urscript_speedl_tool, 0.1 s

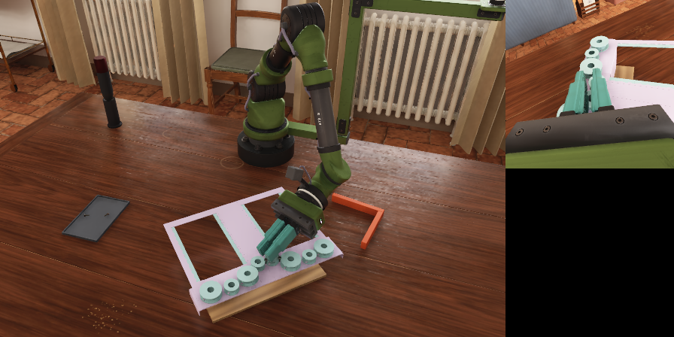R 20 612 584, -65 35 -67, -72 0 69, 11. Camera 1478, -1 58 81, 100 1 0

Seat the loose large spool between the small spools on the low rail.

speedl(in_tool([0.048, -0.002, 0.002, 0.00, -0.51, -0.02]), a=5)
rq_move(225)
